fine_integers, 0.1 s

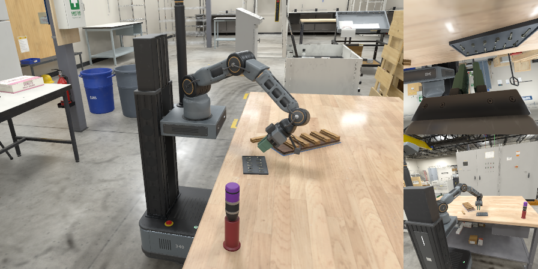R 415 -306 65, -71 -3 -71, 5 -100 0, 13. Base. Camera 471 -1516 616, -23 89 -38, 97 24 -3
41539,-30640,6457,28873,680,-11988,1305,0,0,0

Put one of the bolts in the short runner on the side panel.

40666,-31670,5208,28848,580,-11951,1305,2,0,6
